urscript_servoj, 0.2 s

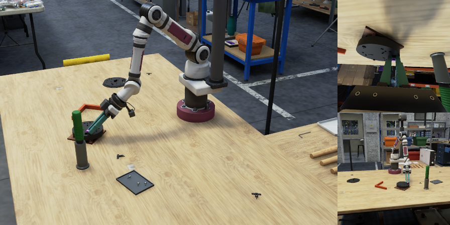R joints -13 43 123 41 -38 1, 484 43 811, 70 -13 -70, 18 98 0, 11. Camera 764 1471 1605, -35 -82 -45, -92 40 -1
servoj([-0.2257, 0.7589, 2.1483, 0.7128, -0.6706, 0.0117])
rq_move(221)

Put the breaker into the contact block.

rq_move(185)
